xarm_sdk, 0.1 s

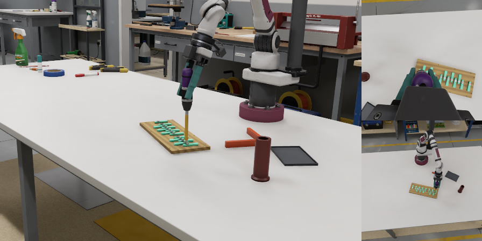R 493 98 934, 35 -6 -93, -17 -99 0, 32. Camera 1346 1030 1213, -64 -71 -27, -75 66 2
arm.set_servo_cartesian([493.3, 98.0, 933.8, 180.0, -20.8, -9.8])
arm.set_gripper_position(344)

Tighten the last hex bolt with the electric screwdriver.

arm.set_servo_cartesian([492.7, 103.1, 933.8, 180.0, -20.8, -9.8])
arm.set_gripper_position(280)
